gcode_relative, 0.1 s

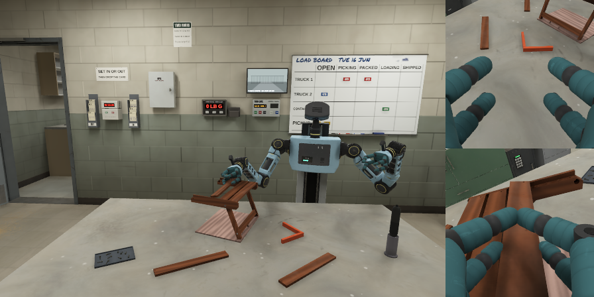R 687 -415 226, 98 -6 -20, -11 -96 -26, 0, tips 19 -8 127, 19 4 126, -19 25 131, -19 -23 131. L 442 271 300, 67 -66 -34, -70 -71 0, 46, tips 19 31 131, 19 -31 131, -19 -31 131, -19 31 131. Base. Camera 1928 -27 625, -93 -31 -18, -32 95 0

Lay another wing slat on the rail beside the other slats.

T1 G91 G1 X0.6 Y-0.1 Z-0.7
T2 G91 G1 X0.0 Y0.0 Z0.0 A0.0 B0.0 C0.0 S46.4
